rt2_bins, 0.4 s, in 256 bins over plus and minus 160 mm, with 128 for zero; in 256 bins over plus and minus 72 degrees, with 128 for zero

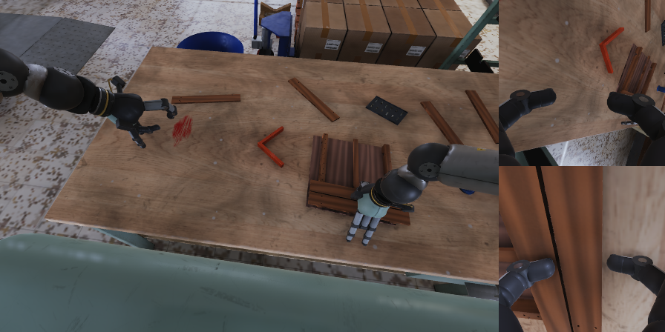R 412 -294 32, 15 -2 -99, -98 9 -15, 49, tips 0 -35 129, 23 101 131, 0 31 131, -23 100 131. L 503 293 241, 40 -51 -76, 20 -76 62, 48, tips 0 33 128, 23 -103 129, 0 -32 130, -23 -103 129. Base. Camera 121 10 700, 51 7 -86, 14 -99 0

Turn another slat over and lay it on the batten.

0 129 128 131 128 128 128 161 128 131 128 128 130 127 128 128 128 128 128 128 128 128 128 128 128 128 158 128 128 128 128 128 128 128 128 128 128 128 128 128 128 128
